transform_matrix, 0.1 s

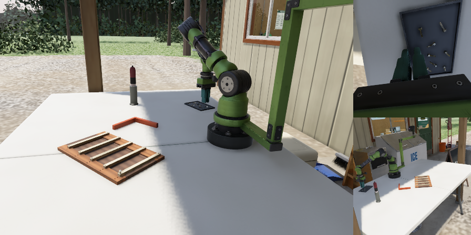R -61 -454 29, 0 1 -100, 93 36 0, 10. Camera 393 787 382, -22 -92 -33, -97 22 2
matrix: -0.360 0.933 -0.002 -0.061 0.933 0.360 0.015 -0.454 0.014 0.003 -1.000 0.029; gripper: 0.010

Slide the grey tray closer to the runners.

matrix: -0.351 0.936 0.001 -0.067 0.936 0.351 0.008 -0.457 0.007 0.004 -1.000 0.027
